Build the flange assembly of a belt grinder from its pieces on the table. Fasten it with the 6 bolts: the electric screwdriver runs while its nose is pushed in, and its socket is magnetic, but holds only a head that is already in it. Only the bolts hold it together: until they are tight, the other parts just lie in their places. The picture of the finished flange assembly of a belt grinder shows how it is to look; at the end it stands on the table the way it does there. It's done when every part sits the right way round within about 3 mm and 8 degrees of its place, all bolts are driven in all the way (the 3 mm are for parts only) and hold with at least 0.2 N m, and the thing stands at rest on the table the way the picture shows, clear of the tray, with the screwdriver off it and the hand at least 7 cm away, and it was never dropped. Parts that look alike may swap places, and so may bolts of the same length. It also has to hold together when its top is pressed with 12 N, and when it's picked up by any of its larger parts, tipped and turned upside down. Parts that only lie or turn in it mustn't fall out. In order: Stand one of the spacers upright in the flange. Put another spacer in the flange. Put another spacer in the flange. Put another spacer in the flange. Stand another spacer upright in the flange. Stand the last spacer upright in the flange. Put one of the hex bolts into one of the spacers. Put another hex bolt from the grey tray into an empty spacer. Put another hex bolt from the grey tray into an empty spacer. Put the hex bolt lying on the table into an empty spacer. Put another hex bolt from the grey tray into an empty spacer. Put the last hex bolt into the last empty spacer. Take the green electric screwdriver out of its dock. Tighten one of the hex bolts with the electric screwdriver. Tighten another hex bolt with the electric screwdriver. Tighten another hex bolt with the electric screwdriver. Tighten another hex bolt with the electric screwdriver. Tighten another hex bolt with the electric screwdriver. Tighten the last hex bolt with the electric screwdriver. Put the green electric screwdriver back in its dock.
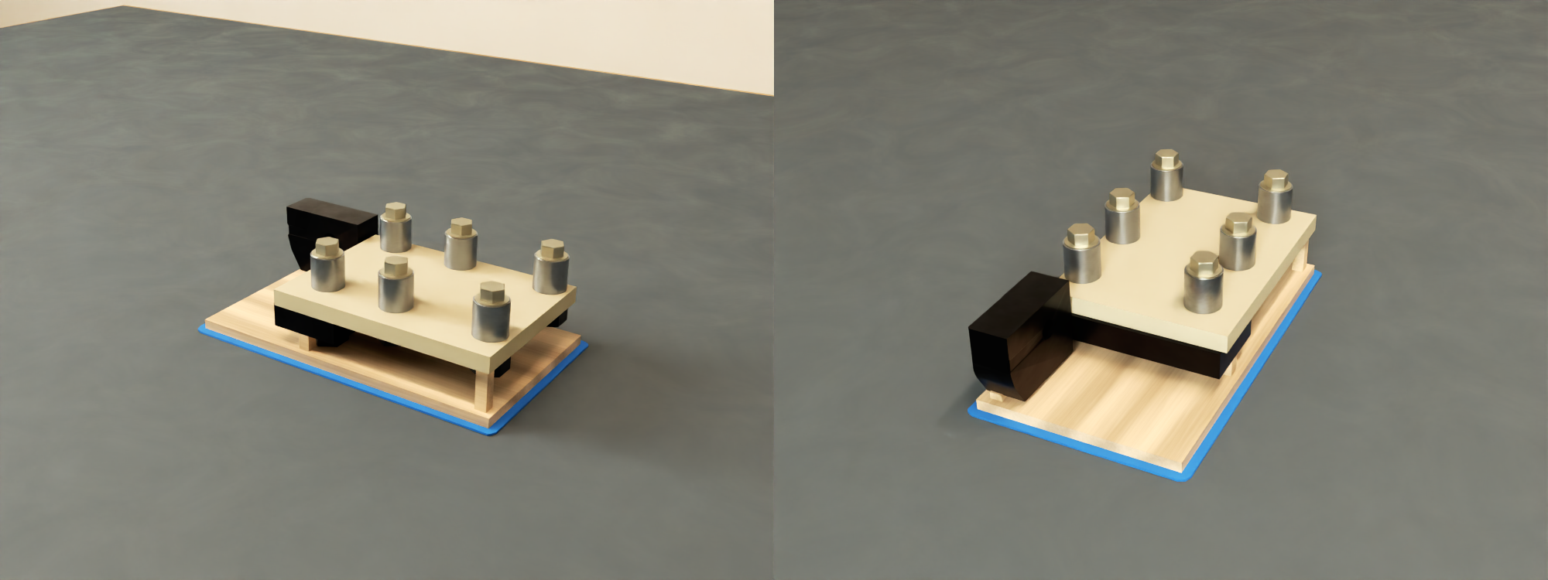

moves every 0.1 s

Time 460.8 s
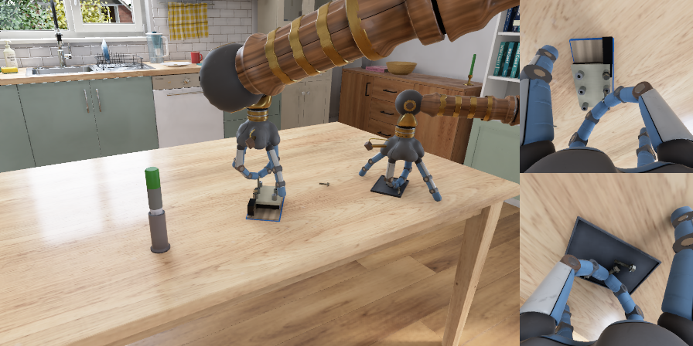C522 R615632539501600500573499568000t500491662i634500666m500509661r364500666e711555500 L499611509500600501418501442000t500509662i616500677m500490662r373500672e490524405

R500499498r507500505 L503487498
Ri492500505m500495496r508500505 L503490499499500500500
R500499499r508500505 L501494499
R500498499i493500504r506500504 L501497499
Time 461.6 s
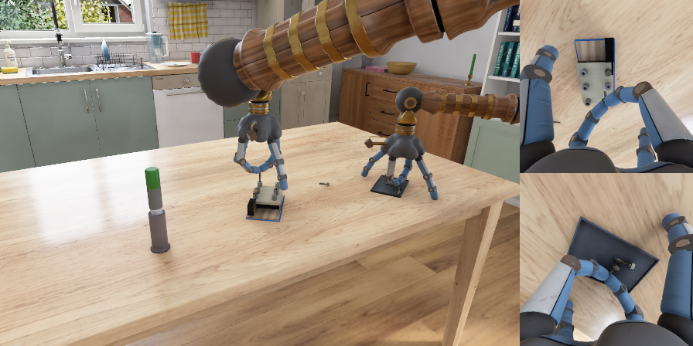C522 R615630539501600500573499568000t500492661i624500672m500508661r375500673e712555501 L500607508500600500418500442000t500509662i616500677m500490662r373500672e489522405

R500485499t500503498i495500503r505500503
R499483499i495500503r505500502e500494507
R499483499i495500503m500495496r504500502
R500486499i495500503
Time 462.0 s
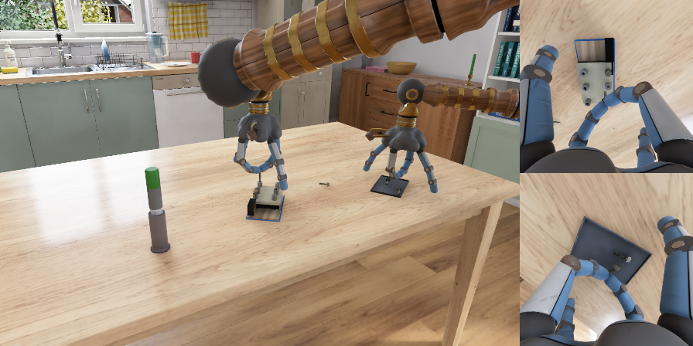C522 R615623539501600500573499568000t500492661i619500675m500508661r381500676e712553502 L500607508500600500418500442000t500509662i616500677m500490662r373500672e489522405

R500490499r503500501
R500493499
R500496499
Rr501500500
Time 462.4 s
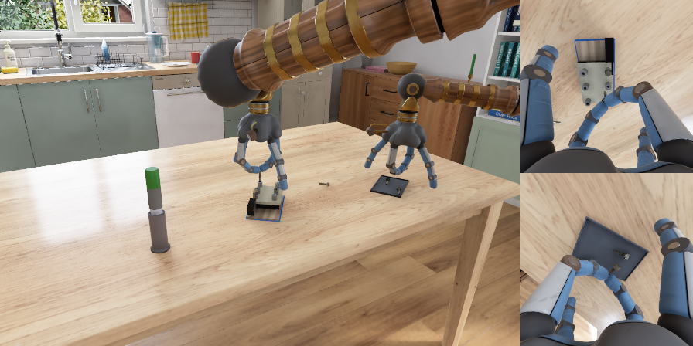C522 R614620539501600500573500568000t500492661i615500677m500508661r384500677e712552503 L500607508500600500418500442000t500509662i616500677m500490662r373500672e489522405

hold
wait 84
Rm500494496
L498503499
L496507499501500501500
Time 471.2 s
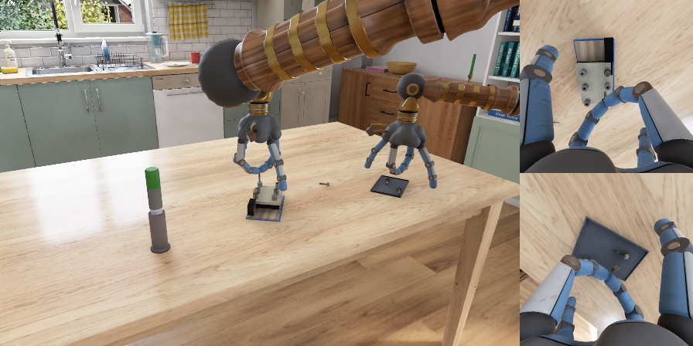C522 R614620539501600500573499568000t500492662i615500677m500508662r385500677e712552503 L499608509500600500418500442000t500509662i616500677m500490662r373500672e489523405

L497509498
L498508498
L499507498
L500505499
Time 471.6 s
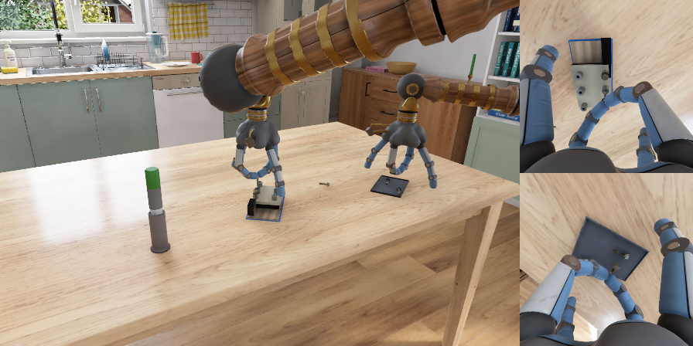C522 R614620539501600500573499568000t500492662i615500677m500508662r385500677e712552503 L498612508499600500418500442000t500509662i616500677m500490662r373500672e490525405

L500503499
L500501499
hold
L499499498
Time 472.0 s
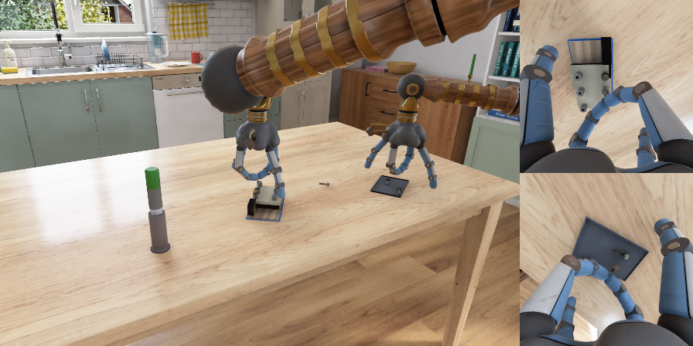C522 R614620539501600500573499568000t500492662i615500677m500508662r385500677e712552503 L498613508499600500418500442000t500509662i616500677m500490662r373500672e491525405

hold
L501499498
hold
L501500499
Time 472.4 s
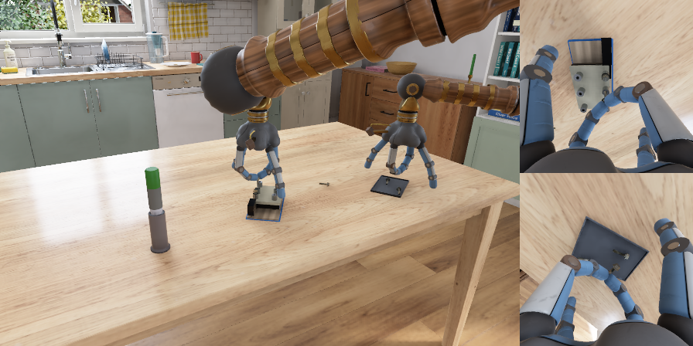C522 R614620539501600500573499568000t500492662i615500677m500508662r385500677e712552503 L498613508499600500418500442000t500509662i616500677m500490662r373500672e490525405

L500500500
hold
L499499499
hold
L499499498
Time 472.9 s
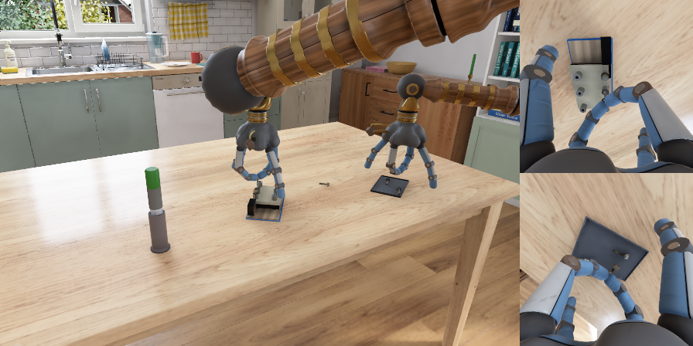C522 R614620539501600500573499568000t500492662i615500677m500508662r385500677e712552503 L498613509499600500418500442000t500509662i616500677m500490662r373500672e491525405

hold
L500500498
L501500498
L502500498
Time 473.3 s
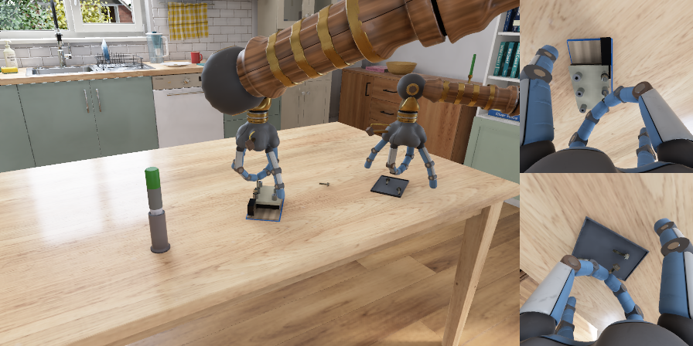C522 R614620539501600500573499568000t500492662i615500677m500508662r385500677e712552503 L498613508499600500418500442000t500509662i616500677m500490662r373500672e491525405

L502500499
hold
L500500499
Rt500502499i501500500m500496497r499500500 L499500499m500506496
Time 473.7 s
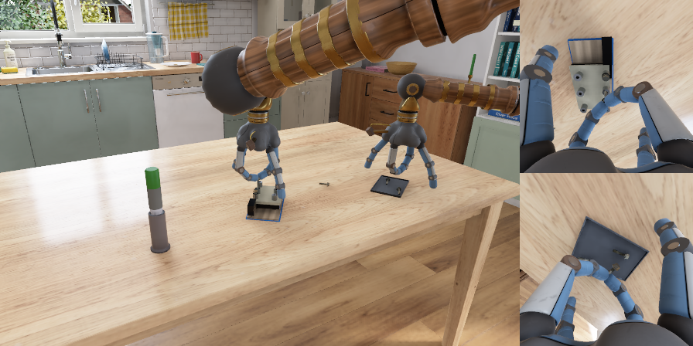C522 R614620539501600500573499568000t500492661i615500677m500507661r385500677e712552503 L498613509499600500418500442000t500509662i616500677m500490662r373500672e491526405

Ri505500497m500497498r495500498
Ri508500496r492500497 L499500498e501497504
Ri508500496r492500496 L499500497
Ri507500497r494500497
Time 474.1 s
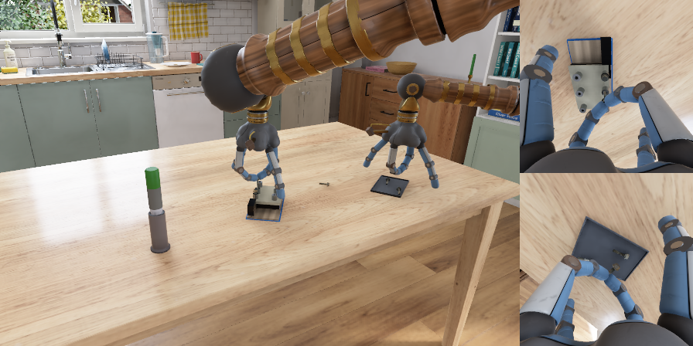C522 R614620539501600500573499568000t500492662i622500674m500507662r378500674e712552503 L498613508499600500418500442000t500509662i616500677m500490662r373500672e490525405

Ri504500498r496500497
L500501498
Ri501500499r498500499 L500502499
hold
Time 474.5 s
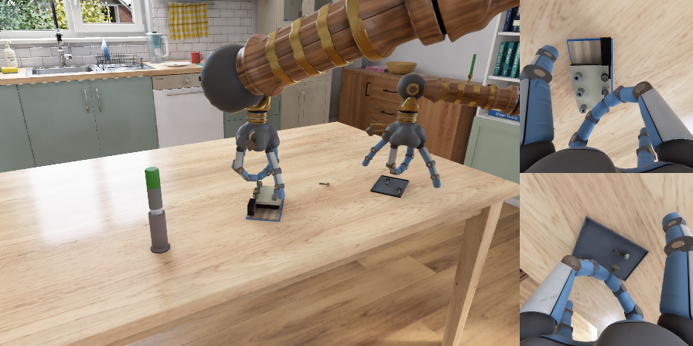C522 R614620539501600500573499568000t500492662i626500672m500507662r374500672e712552503 L498613508499600500418500442000t500509662i616500677m500490662r373500672e490525405

Ri501500499
hold
hold
hold
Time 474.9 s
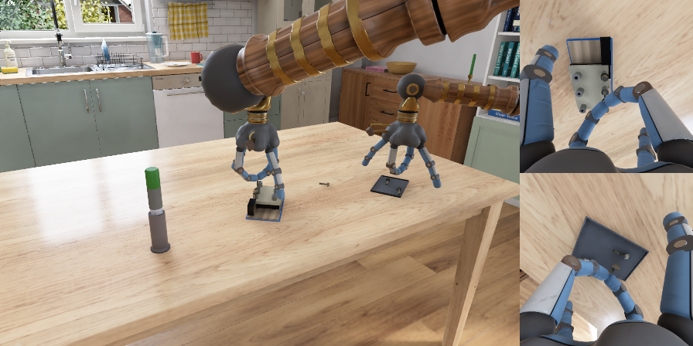C522 R614620539501600500573499568000t500492662i627500671m500508662r373500672e712552503 L498613509499600500418500442000t500509662i616500677m500490662r373500672e491525405

hold
hold
hold
hold
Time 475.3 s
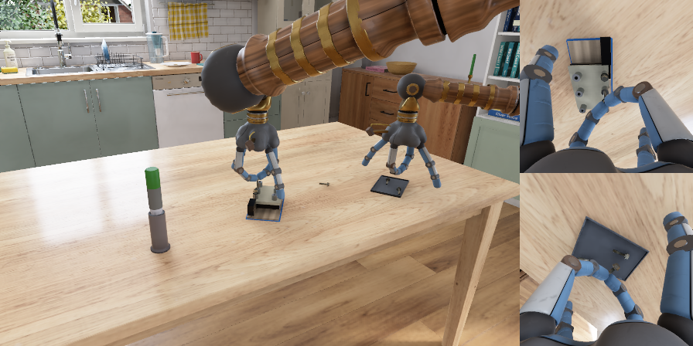C522 R614620539501600500573499568000t500492662i627500671m500508662r373500672e712552503 L498614509499600500418500442000t500509662i616500677m500490662r373500672e491525405

L500498498
L500495498
L501490498t500496497
L503487498
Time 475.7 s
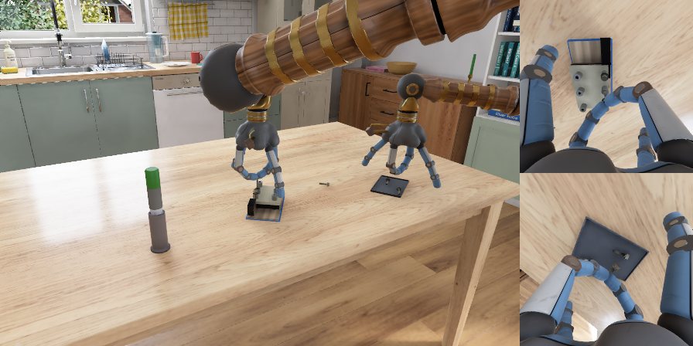C522 R614620539501600500573499568000t500493661i627500671m500507661r373500672e712552503 L498612508499600500418500442000t500509662i616500677m500490662r373500672e490524405

L504487498
L504489498
L503493498
hold
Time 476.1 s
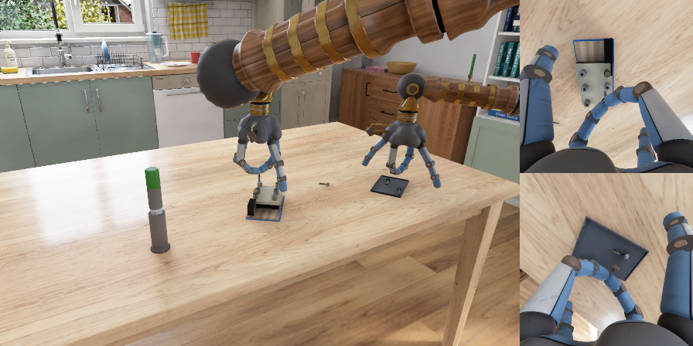C522 R614620539501600500573499568000t500493661i627500671m500507661r373500672e712552503 L499607508499600500418500442000t500509662i616500677m500490662r373500672e489523404

hold
hold
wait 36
Lm501506496
hold
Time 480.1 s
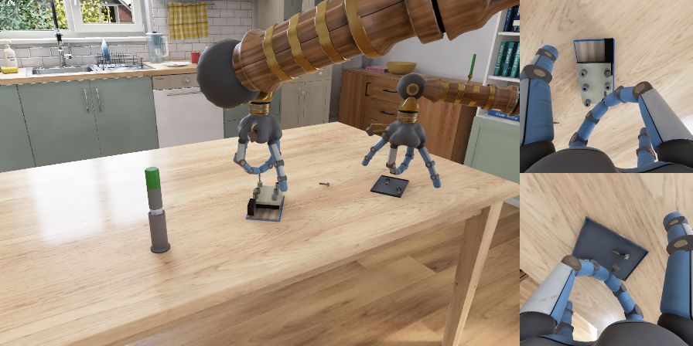C522 R614620539501600500573499568000t500493661i627500671m500507661r373500672e712552503 L500607508499600500418500442000t500509662i616500677m500490662r373500672e489523404

hold
hold
Lm500506496
hold
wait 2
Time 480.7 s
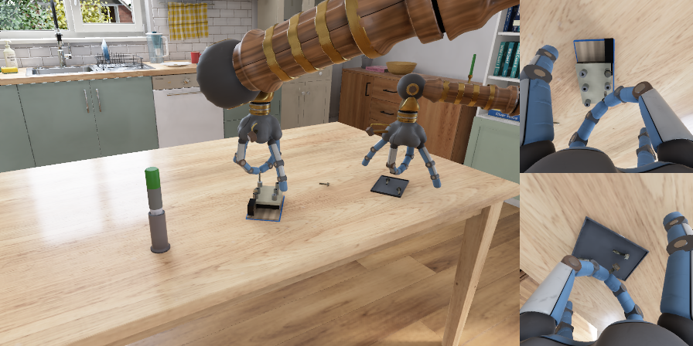C522 R614620539501600500573499568000t500493661i627500671m500507661r373500672e712552503 L500607508499600500418500442000t500509662i616500677m500491662r373500672e489523404

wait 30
Lm499506496
hold
hold
Lm500506496
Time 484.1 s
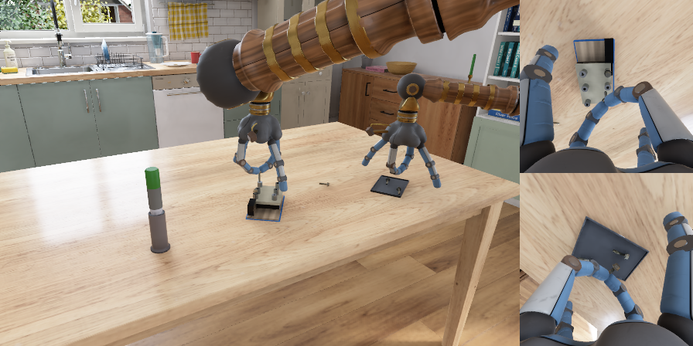C522 R614620539501600500573499568000t500493661i627500671m500507661r373500672e712552503 L500607508499600500418500442000t500509662i616500677m500491662r373500672e489523404

hold
hold
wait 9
L499502499
L497506500500500499500
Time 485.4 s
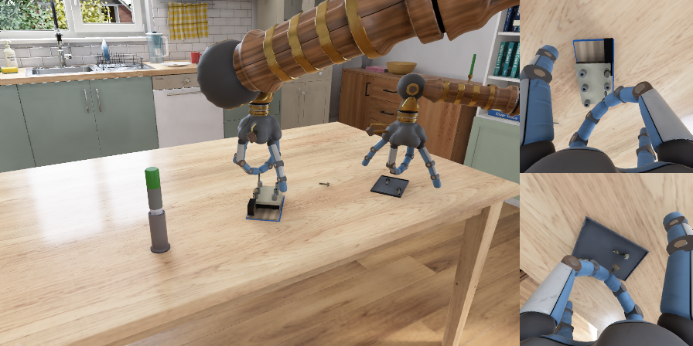C522 R614620539501600500573499568000t500493661i627500671m500507661r373500672e712552503 L499608508500600500418500442000t500509662i616500677m500491662r373500672e489523404

L497508500
L498508499
L500506498
L500504498
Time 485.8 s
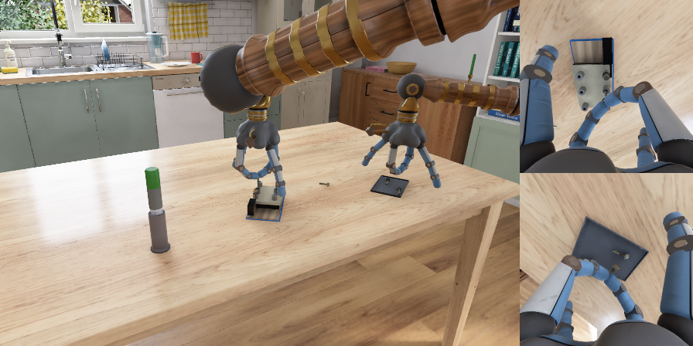C522 R614620539501600500573499568000t500493661i627500671m500507661r373500672e712552503 L499612508500600500418500442000t500509662i616500677m500491662r373500672e490525405

L499502499
L499501500
Lm501506496
L500500498
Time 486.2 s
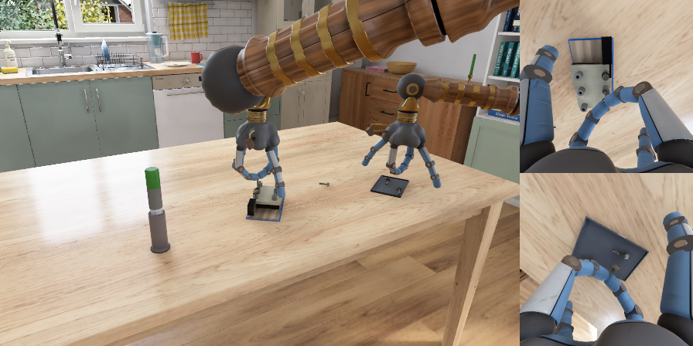C522 R614620539501600500573499568000t500493661i627500671m500507661r373500672e712552503 L498613509500600500418500442000t500509662i616500677m500491662r373500672e491525405

hold
L500500498
L501500499
hold
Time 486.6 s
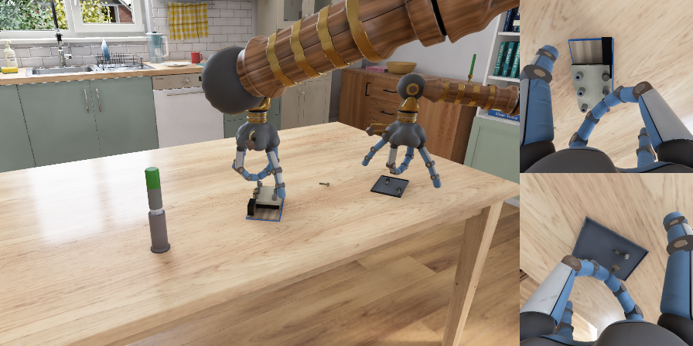C522 R614620539501600500573499568000t500493661i627500671m500507661r373500672e712552503 L499613509500600500418500442000t500509662i616500677m500491662r373500672e491525405

hold
L500499499
L499499499
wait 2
L500499498
hold
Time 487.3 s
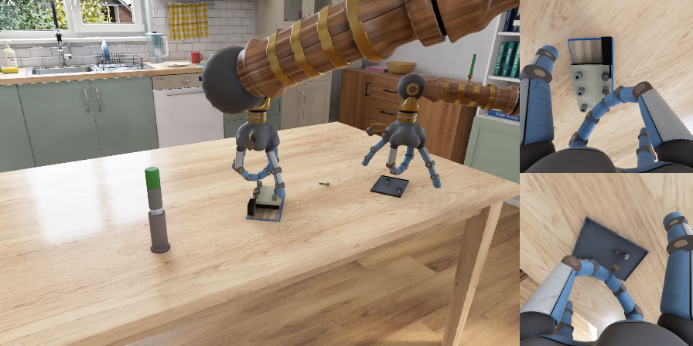C522 R614620539501600500573499568000t500493661i627500671m500507661r373500672e712552503 L498613509500600500418500442000t500509662i616500677m500491662r373500672e491525405

hold
L501500498
hold
L500499499
L500499500
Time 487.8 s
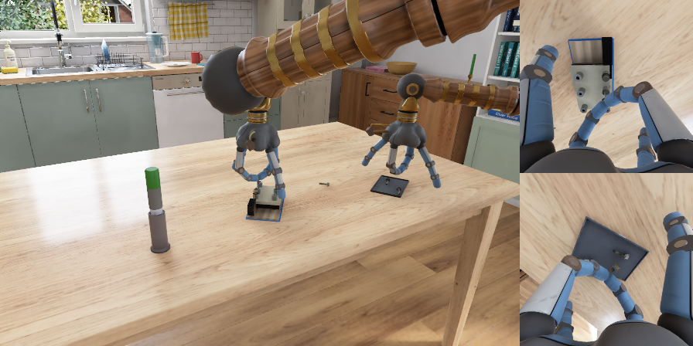C522 R614620539501600500573499568000t500493661i627500671m500507661r373500672e712552503 L498613508500600500418500442000t500509662i616500677m500491662r373500672e491526405

hold
L499500499
hold
L500499498
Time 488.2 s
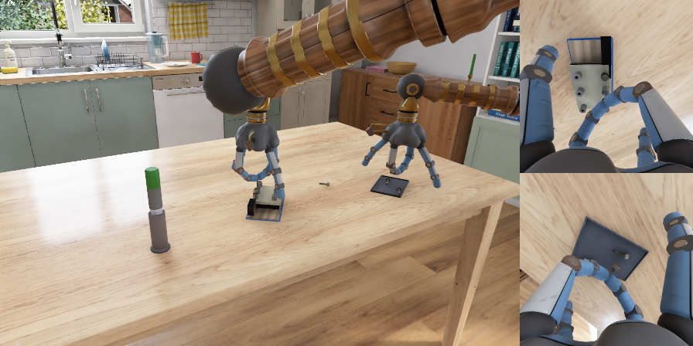C522 R614620539501600500573499568000t500493661i627500671m500507661r373500672e712552503 L498614509500600500418500442000t500509662i616500677m500491662r373500672e491526405

L501499497
hold
hold
L500500499
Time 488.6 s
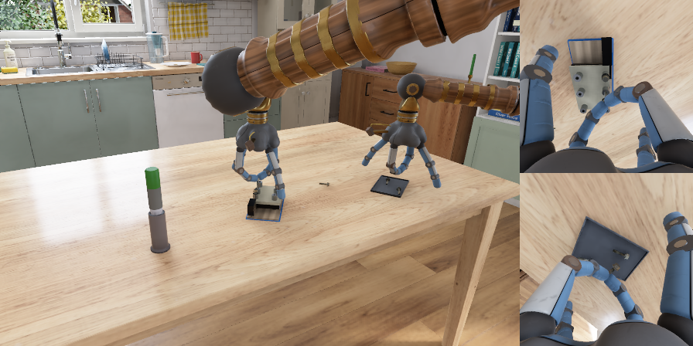C522 R614620539501600500573499568000t500493661i627500671m500507661r373500672e712552503 L498614508500600500418500442000t500509662i616500677m500491662r373500672e491526405

hold
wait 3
L500499499
Lm500506495
hold
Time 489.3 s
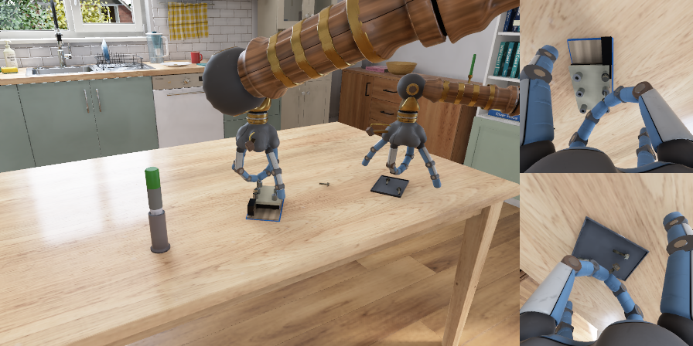C522 R614620539501600500573499568000t500493661i627500671m500507661r373500672e712552503 L498614509500600500418500442000t500509662i616500677m500491662r373500672e491526405

hold
hold
L501500498
L500503498
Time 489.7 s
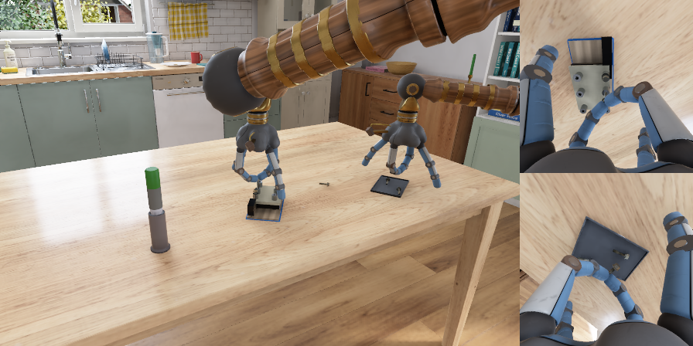C522 R614620539501600500573499568000t500493661i627500671m500507661r373500672e712552503 L498614509500600500418500442000t500509662i616500677m500491662r373500672e491526405

L500504499e503499505
L499502501
L499499501
hold
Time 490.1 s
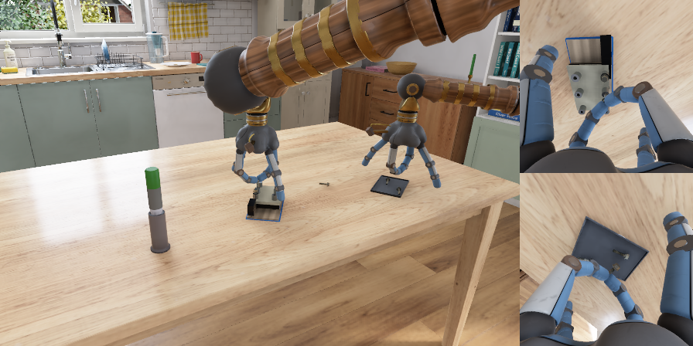C522 R614620539501600500573499568000t500493661i627500671m500507661r373500672e712552503 L498615509500600500418500442000t500509662i616500677m500491662r373500672e492526406

L500499499
hold
L501500498
L501502498
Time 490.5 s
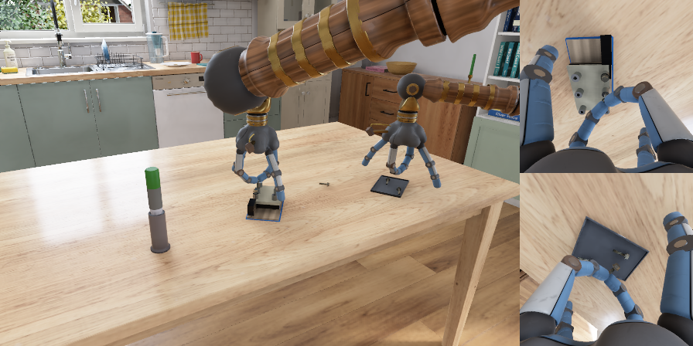C522 R614620539501600500573499568000t500493661i627500671m500507661r373500672e712552503 L498616509500600500418500442000t500509662i616500677m500491662r373500672e492526406

L500503498
L500504498
L500503499
L500502499
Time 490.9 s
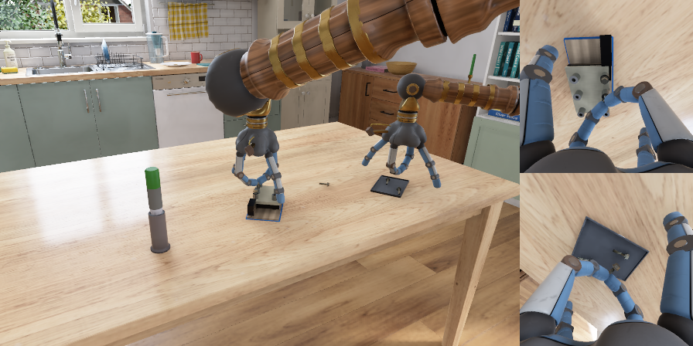C522 R614620539501600500573499568000t500493661i627500671m500507661r373500672e712552503 L498617509500600500418500442000t500509662i616500677m500491662r373500672e492526406

hold
hold
hold
hold
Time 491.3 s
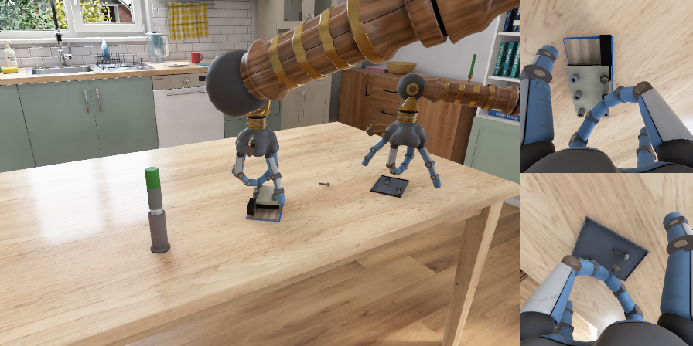C522 R614620539501600500573499568000t500493661i627500671m500507661r373500672e712552503 L498618509500600500418500442000t500509662i616500677m500491662r373500672e492527406

hold
hold
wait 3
L501501499
L501503499
